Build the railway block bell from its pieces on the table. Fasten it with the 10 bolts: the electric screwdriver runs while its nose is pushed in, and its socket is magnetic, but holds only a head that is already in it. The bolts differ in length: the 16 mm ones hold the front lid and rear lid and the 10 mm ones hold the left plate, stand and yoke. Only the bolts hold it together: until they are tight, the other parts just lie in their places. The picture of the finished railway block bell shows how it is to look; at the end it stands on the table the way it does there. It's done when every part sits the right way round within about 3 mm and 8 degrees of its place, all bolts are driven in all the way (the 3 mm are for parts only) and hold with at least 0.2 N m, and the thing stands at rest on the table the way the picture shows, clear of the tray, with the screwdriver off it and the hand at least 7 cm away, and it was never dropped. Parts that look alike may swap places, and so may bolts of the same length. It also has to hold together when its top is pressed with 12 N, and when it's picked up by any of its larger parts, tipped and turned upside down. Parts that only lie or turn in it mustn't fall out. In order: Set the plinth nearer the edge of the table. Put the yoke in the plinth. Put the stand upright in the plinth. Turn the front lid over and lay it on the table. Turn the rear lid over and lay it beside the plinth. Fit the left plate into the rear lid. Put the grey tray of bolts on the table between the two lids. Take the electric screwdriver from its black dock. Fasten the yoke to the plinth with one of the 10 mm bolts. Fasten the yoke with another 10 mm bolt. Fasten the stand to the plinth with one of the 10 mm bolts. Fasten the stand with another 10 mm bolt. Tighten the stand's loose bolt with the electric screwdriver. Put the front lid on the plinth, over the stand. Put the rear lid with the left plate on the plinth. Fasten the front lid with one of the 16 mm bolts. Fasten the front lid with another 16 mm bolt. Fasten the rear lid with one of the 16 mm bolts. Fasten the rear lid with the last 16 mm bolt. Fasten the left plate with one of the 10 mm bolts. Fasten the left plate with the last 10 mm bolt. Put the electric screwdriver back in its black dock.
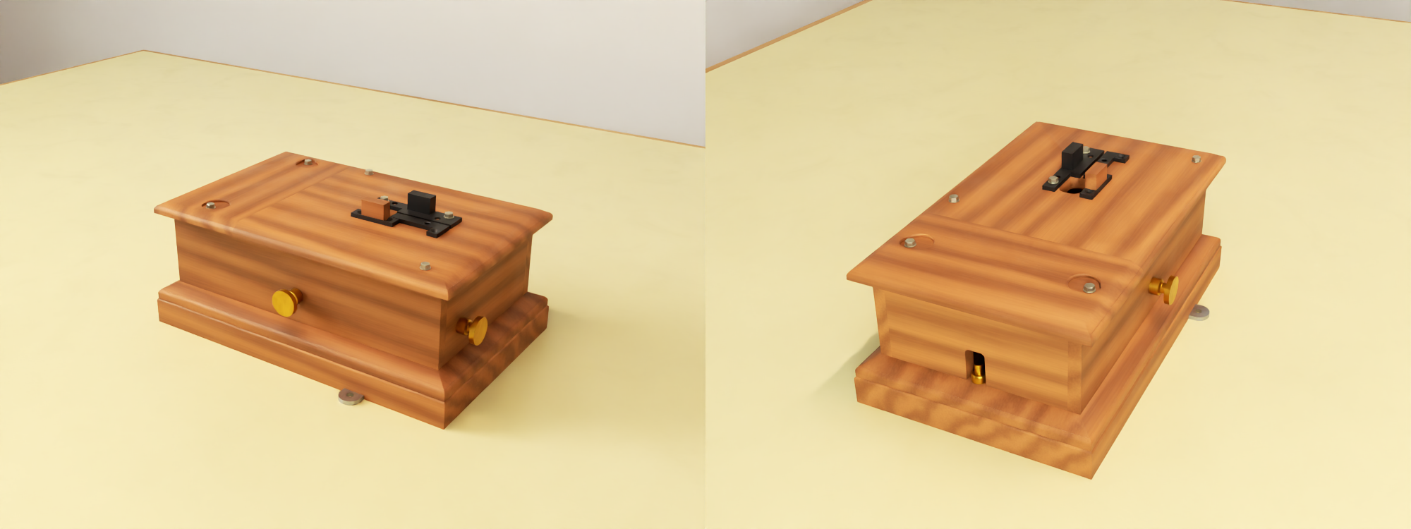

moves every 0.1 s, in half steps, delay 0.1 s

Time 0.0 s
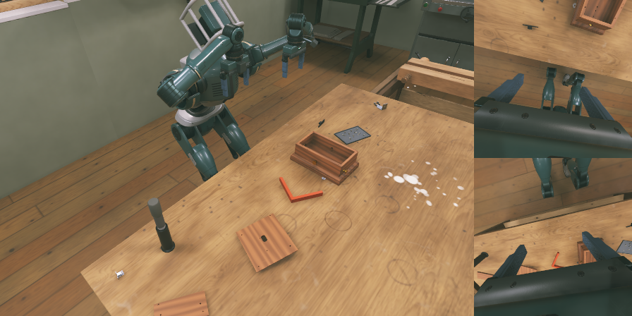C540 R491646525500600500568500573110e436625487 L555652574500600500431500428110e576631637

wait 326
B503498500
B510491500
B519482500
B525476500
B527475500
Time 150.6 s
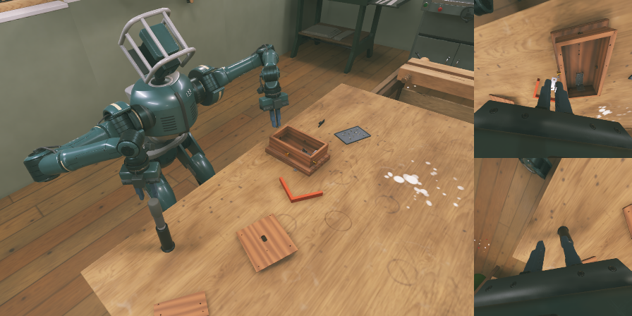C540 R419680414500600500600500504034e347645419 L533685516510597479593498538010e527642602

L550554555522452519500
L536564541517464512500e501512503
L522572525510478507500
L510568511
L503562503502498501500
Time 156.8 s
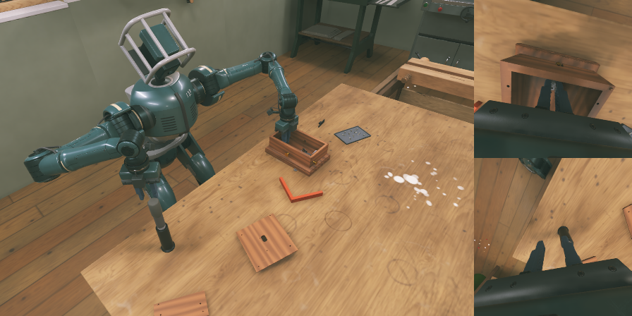C540 R419680414500600500600500504034e347646419 L545718529500600499571501570010e528651602

hold
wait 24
L500502500500500500514
L500502500500500500508
hold
hold
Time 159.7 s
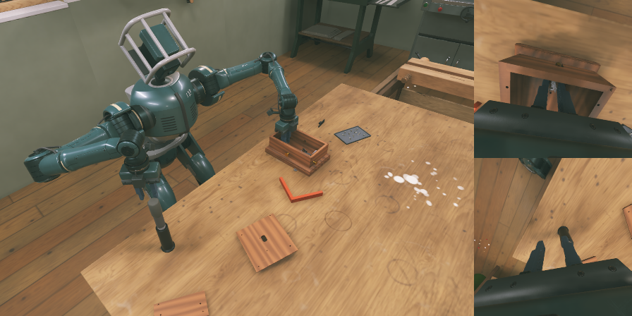C540 R419680414500600500600500504034e347646419 L545718529500600499571501570018e529651602

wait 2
L500496500
L500488500e499490502
L500478500
L500470500
L502458501
L500444500
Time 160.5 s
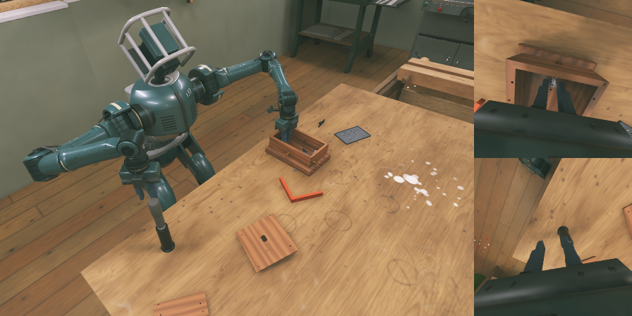C540 R419680414500600500600500504034e347645419 L545713530500600499571501570018e528649603

L500440500
L500448500
L500462500
L500476500
L501486498
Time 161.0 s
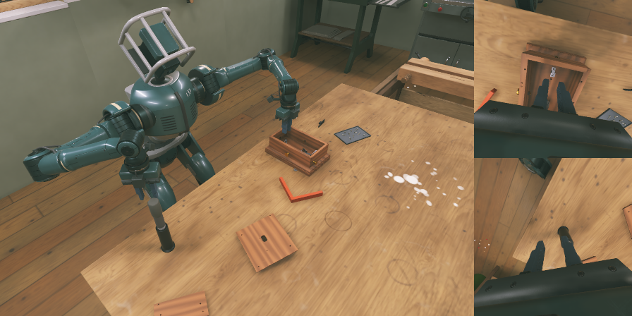C540 R419680414500600500600500504034e347645419 L545701530500600499571501570018e527647603

hold
L500500500
hold
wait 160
R500498500
R500488500
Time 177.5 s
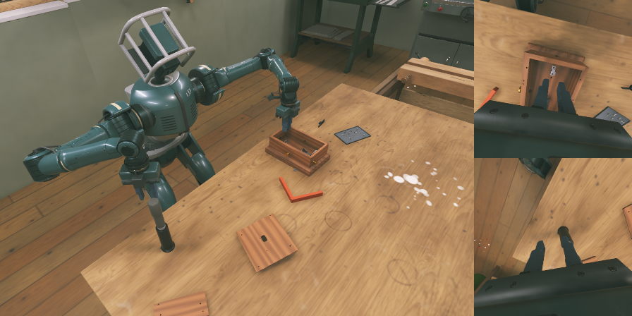C540 R419680414500600500600500504034e347645419 L545699529500600499571501570018e528646603

R500474500
R500456500
R501442498
R501440498
R500448500e512474503
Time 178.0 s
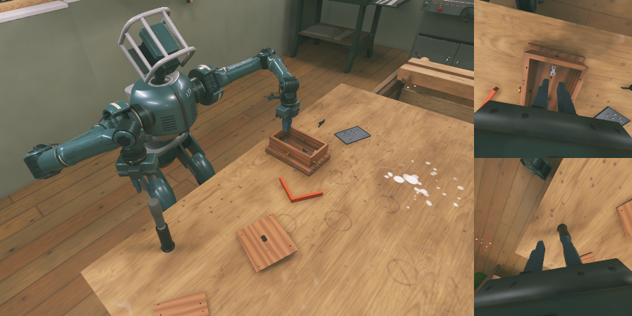C540 R419669414501600500600499504034e349642419 L545699529500600499571501570018e528646603

R500464500
R500478500
R500490500
hold
hold
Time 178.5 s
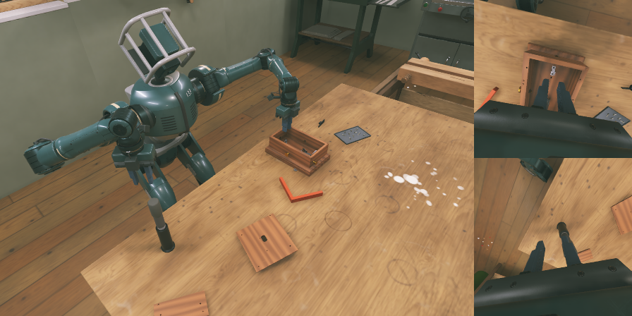C540 R419662414500600500600500504034e351638419 L545699529500600499571501570018e528647603

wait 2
B500499500
B500495500
B500489500
B500483500
B500477500
B500472500
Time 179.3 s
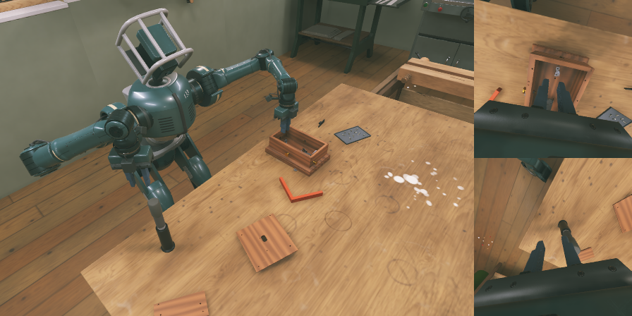C540 R416662411500600500600500504034e348638416 L542700527500600499571501570018e525647600

B500468500
B500466500
B500464500
B500464500
B501464500
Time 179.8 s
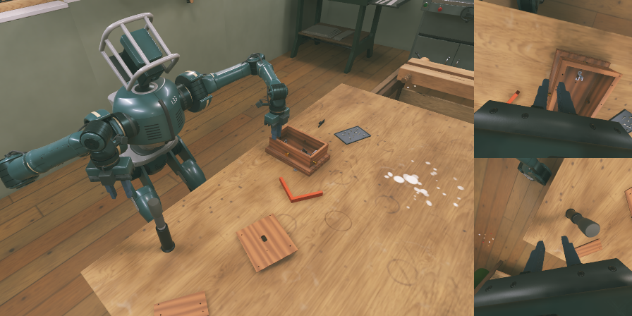C540 R405662399500600500600500504034e336638404 L531699515500600499571501570018e513647588

B501466500
B500469500
B500473500
B500477500
B500482501
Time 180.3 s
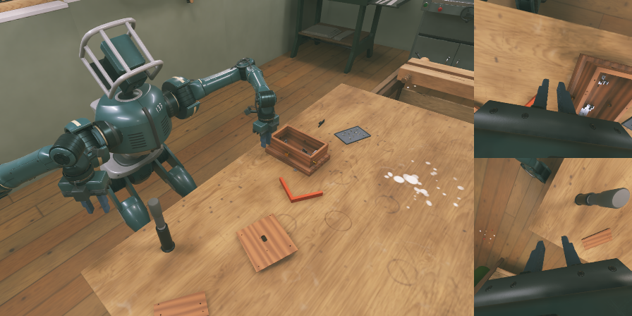C540 R393662386500600500600500504034e325638391 L519699502500600499571501570018e501647575

B500488500
hold
hold
hold
hold
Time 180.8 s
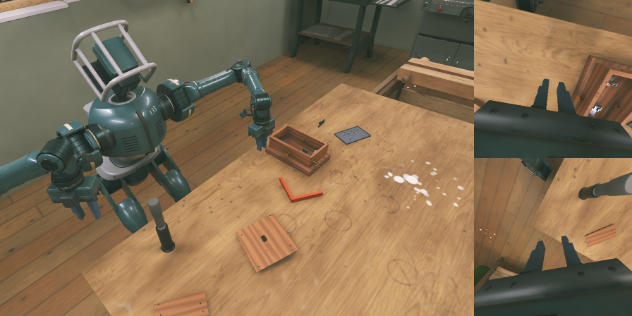C540 R389662382500600500600500504034e321638387 L515699498500600499571501570018e498647571

hold
hold
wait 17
R500500500500500500506
R503504497500502500500
R510508493501506498507
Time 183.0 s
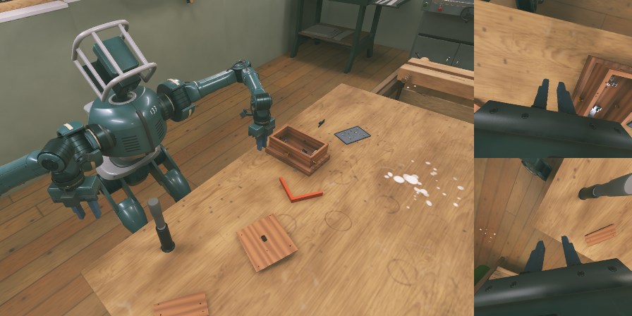C540 R389662383500600500600500504037e321638387 L515699498500600499571501570018e498647571

R521518488501514498500
R531528479503522497512
R546540470504532495500
R558552460503540493516
R566558455503546493500
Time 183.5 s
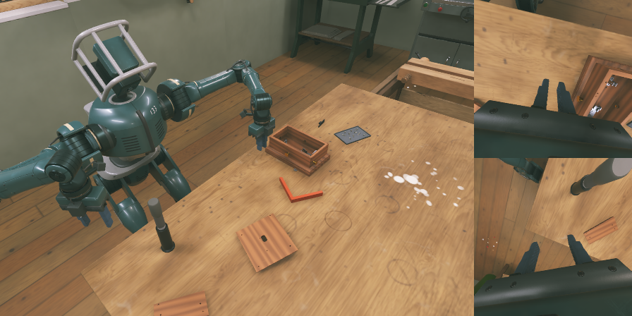C540 R396668378503600502599498488056e325639386 L515699498500600499571501570018e498647571

R568558452504548491510
R571558451506548492500e545502488
R571560449506548492507
R571560449506548492500
R571560451508548493500
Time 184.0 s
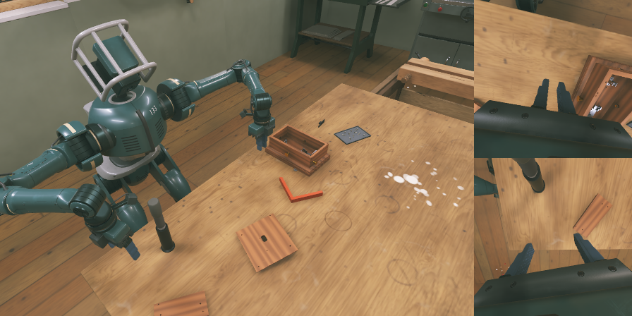C540 R414684366511599504585493448082e337640382 L515699498500600499571501570018e498646571

R572560453509548491500
R572560453509548491500
R570560453510548492500
R570558453510546493500
R564554456510542493500
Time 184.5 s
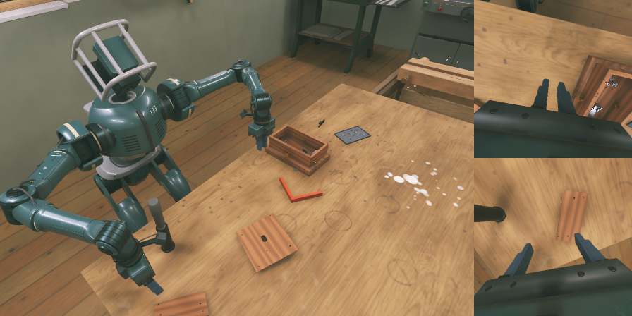C540 R433700354519598507554495416082e353646380 L515699498500600499571501570018e498646571

R559550463507536494500
R545546474504528495500
R533544486502518496500
R519536493
R512524499501502498500
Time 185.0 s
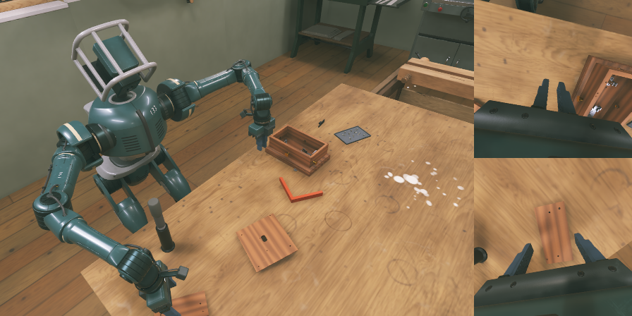C540 R446714346525597507527499404082e370655382 L515699498500600499571501570018e498646571

R504512500
R502504501
hold
hold
hold
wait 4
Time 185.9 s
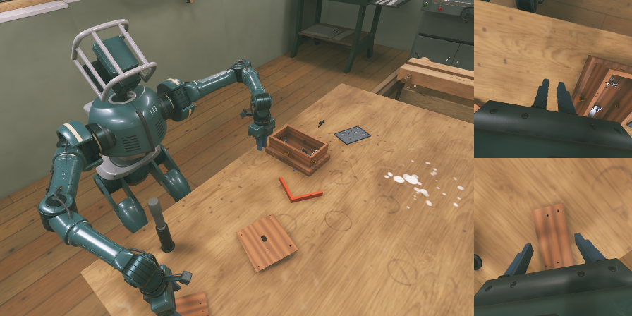C540 R447716345526596507527500404082e370656382 L515699498500600499571501570018e498646571

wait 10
R502504501
R504514502
R505526502
R508538501
R510540502
R508532501
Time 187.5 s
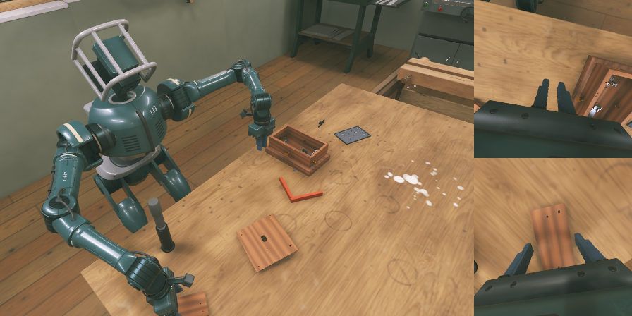C540 R448721346526596507527500404082e372658382 L515699498500600499571501570018e498646571

R506520501
hold
R500504500
R498500499500502500460
R500500500500502500460
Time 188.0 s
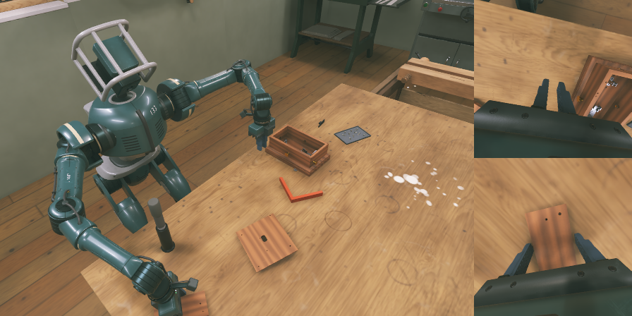C540 R450726346526596507527500404082e374661383 L515699498500600499571501570018e498646571

R500500500500500500460e502492501
R500500500500500500490 Le500502500
R500500500500500500490
R500500500500500500490
hold
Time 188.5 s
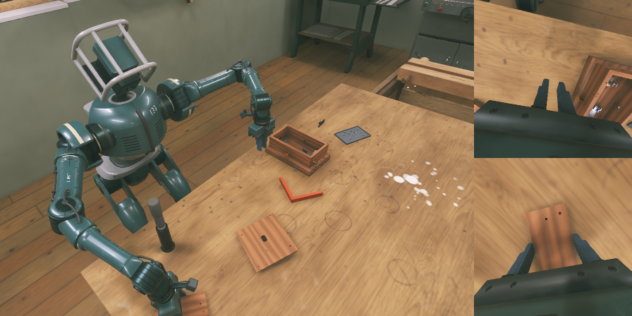C540 R450726346526596507526500404074e374661383 L515700498500600499571501570018e498647571

hold
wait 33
R500498500 L500500500500500500506
R500488500 L497496497497500501500
R500474500 L493492492494498504508
R500454500 L488484488490498508500
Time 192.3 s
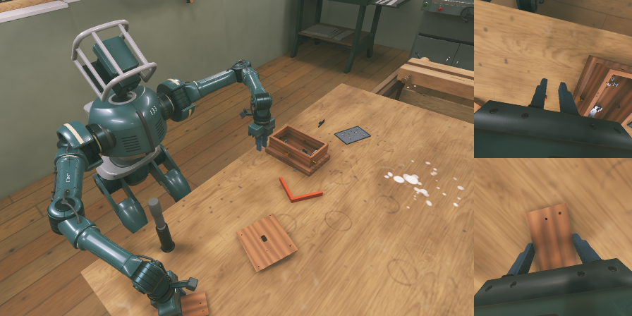C540 R450725346526596507526500404074e374660383 L515699497499600498571502570026e498647571

R501438503 L482478481483496512510
R502432510503502499500e496462500 L478470475477494516500
R503434517508504497500 L474466471474494519512
R507438529513508495500 L473462468470494522500e493502516
R509442539518510495500 L471458467470494522513
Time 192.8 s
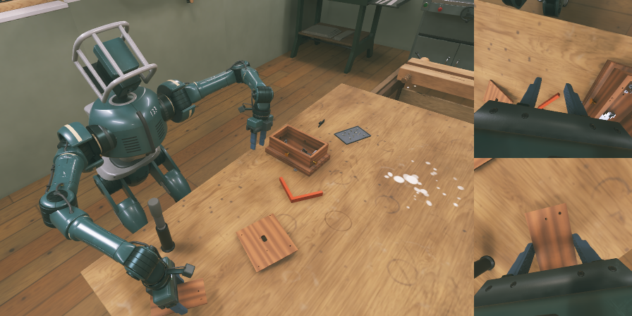C540 R450709349527596509524503403074e372653383 L509692491486597480567524571047e497648574

R512446551523514493500 L471458467470494522500
R514452561528516491500 L471462467470494522512
R519446574536520488500 L471460467470494522500
R520440586539524487500 L470458469470494522507
R522434593542526486500 L467454465467492525500
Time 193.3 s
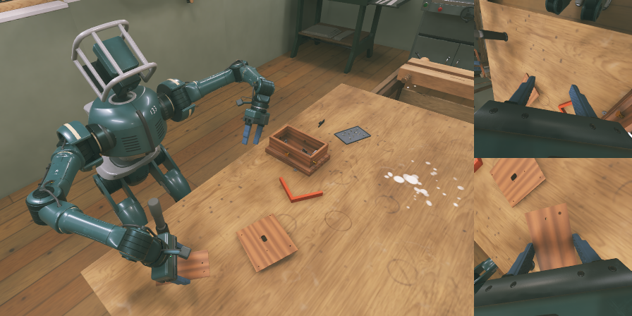C540 R455693367540587530508529405074e365648381 L501680482469582451553557562074e495650578

R523432594544526485500 L466450463466492526507
R524432592544524485500 L465446462465494528500
R524432592545524488500 L465444460464496530500
R522430593547520488500 L465442462464496530500
R521430595548518491500 L466442463464496530500
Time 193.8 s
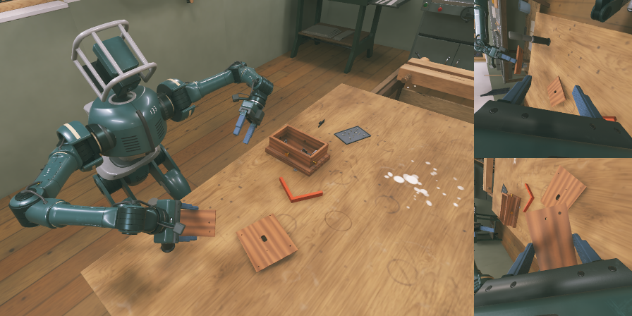C540 R460677390556567548495561421074e357648380 L493667472456556429534583544081e493652581

R520430592549514494500 L466442463464498530500
R520430592551512494500e496502500 L466444463464498532504
R522430591553510495500 L466442465464498532500e502504496
R522430591553510495500 L469444466467498529500
R521428591551510494500 L471448467471498526500
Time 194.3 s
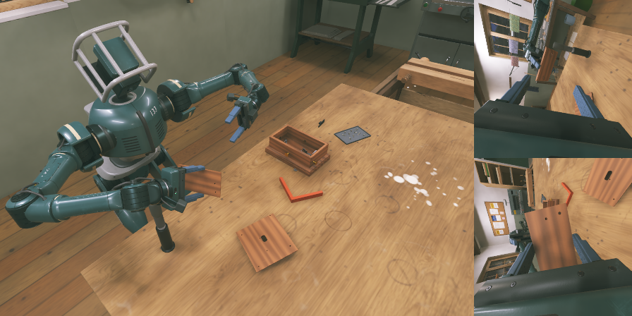C540 R465658414566538565491590457074e355649380 L484652463448517416508599515085e493654581

R519434585548510495500 L473460468477496522500
R522444578544508496500 L475470467484498517500
R525456571535506496500 L476480465489500510500
R531474558521504496500 L479488469493500506503
R530486544512502499500 L483494475
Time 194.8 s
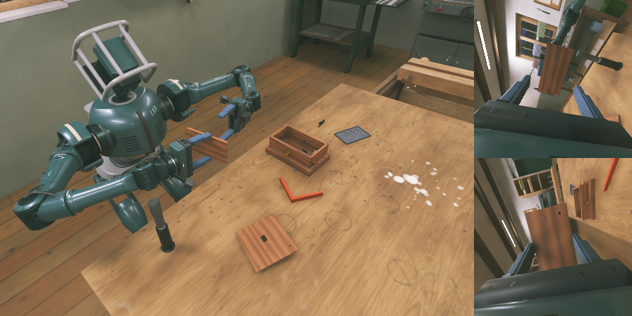C540 R471643435572510569492600494074e359651380 L477643454448495415492600499086e497654576

R524496530 L490496484500498500494
R517500516 L494498489500498500500
R507500508
hold
hold
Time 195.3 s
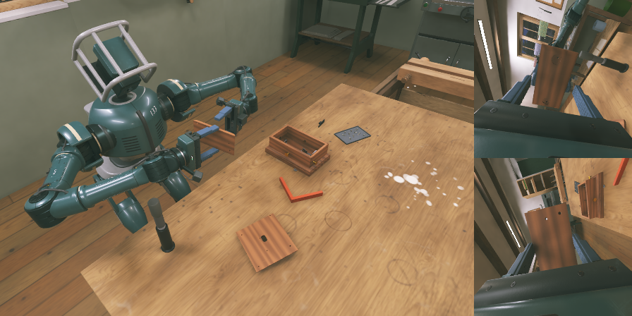C540 R476642441572507569492600498074e366650381 L475642450449494414492600498082e498654572

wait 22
L498500499
L493500490
L489500482
L484500473
L481498469
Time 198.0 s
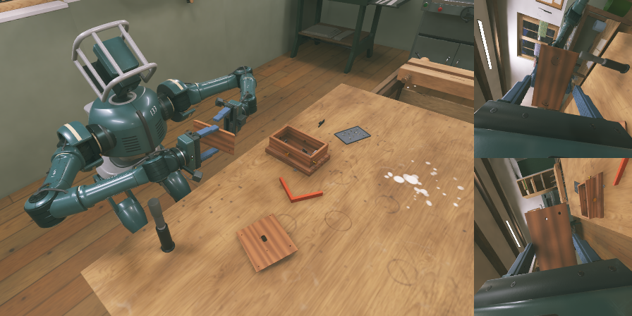C540 R476642441572507569492600497074e365650381 L474642449449494414492600498082e499654570

L483498475
L490498484
L496498494
hold
hold
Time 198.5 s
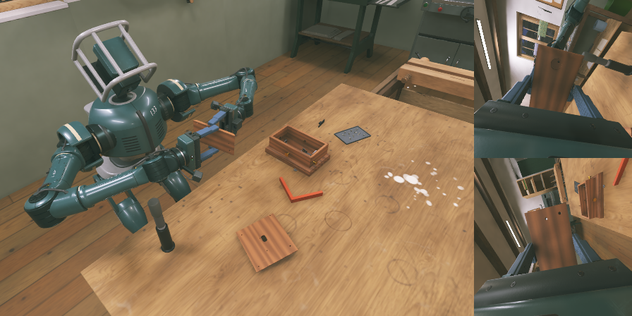C540 R476642441572507569492600497074e365650381 L470642443449494414491600498082e501653565

L500500500500500500460
L500500500500500500460
L500500500500500500460
L500500500500500500490
L500500500500500500490
L500500500500500500490
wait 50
R500500500500500500514
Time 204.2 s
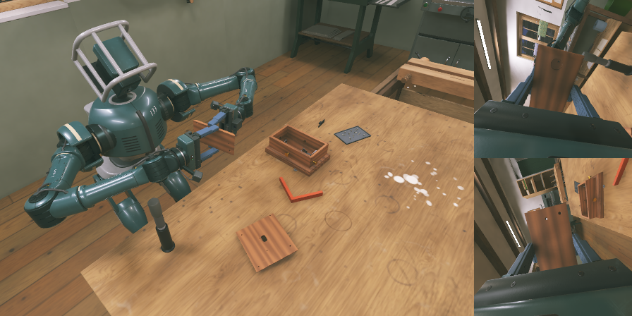C540 R476642441572507569492600497074e365650381 L470642443449494414491600498074e501653565

R500500500500500500507
hold
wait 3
R497500497
R489498491
R480498482
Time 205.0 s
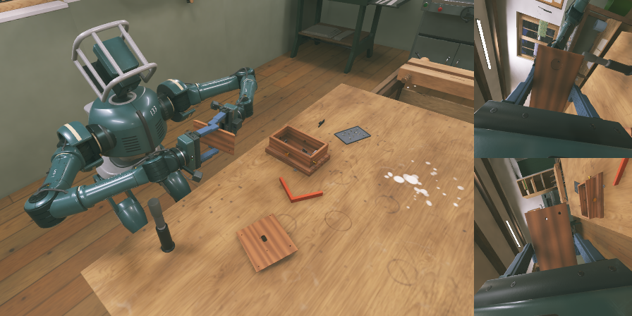C540 R475642441572507569492600497081e364650381 L471642443449494414491600498074e501653565

R466500469497500501500
R454504457493500506500 L501500503
R445512456488500512500 L506502511
R438522459480500520500 L511508520502500496500
R428532454472498527500 L512522521508502493500
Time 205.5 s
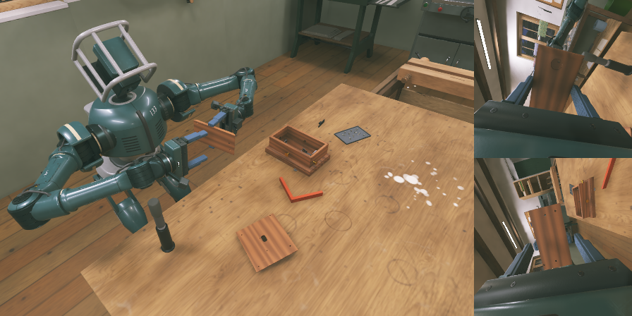C540 R466643432572514568488599493081e354649380 L471642444449494414492600498074e501653566

R418538448465498533500e432452513 L506536511517502488500
R409544444462498535500 L492556490527502479500e500462489
R404544441461498537500 L479574473535502472500
R403546438461498537500 L472592461541504464500
R403546438461498537500 L471604456547504460500
